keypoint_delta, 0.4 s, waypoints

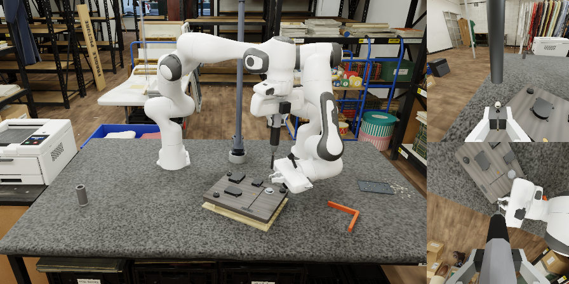R 226 425 1048, 1 100 0, 92 0 40, 32. L 236 670 1053, -97 9 -23, -23 0 97, 2. Camera 879, 0 44 90, 100 0 0

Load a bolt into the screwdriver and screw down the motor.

R500514500509500504491500496 L501499499498502505500502496
